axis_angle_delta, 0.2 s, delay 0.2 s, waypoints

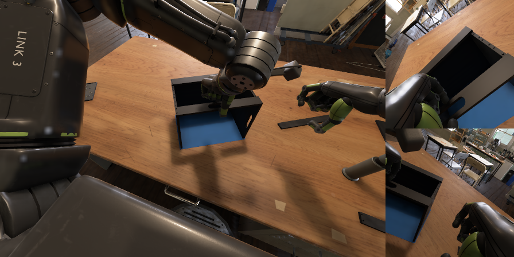R 425 -160 221, 2 29 -96, 89 42 15, 29, tips 16 16 107, 16 77 107, 6 44 74, -10 40 66, -21 39 60. L 410 61 189, -5 5 -100, -87 -48 2, 16, tips 17 -25 107, 17 -66 108, 6 -45 63, -10 -43 56, -22 -42 51. Base. Camera 91 24 505, 56 21 -80, 35 -94 0

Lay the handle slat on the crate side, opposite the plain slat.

right position: 0.0 0.0 0.0; rotation: 0.18 -0.98 0.11 0.5; thumb: 0.0 0.0 0.0; index: 0.0 0.0 0.0; middle: 0.0 0.0 0.0; ring: 0.0 0.0 0.0; little: 0.0 0.0 0.0
left position: -0.1 0.0 0.1; rotation: 0.67 0.21 0.71 0.3; gripper: 2.1; thumb: -0.1 0.5 0.0; index: 0.0 -0.4 0.0; middle: 0.0 0.0 0.0; ring: 0.0 0.1 0.1; little: 0.1 0.1 0.0
base: 0.0 -0.1 0.0
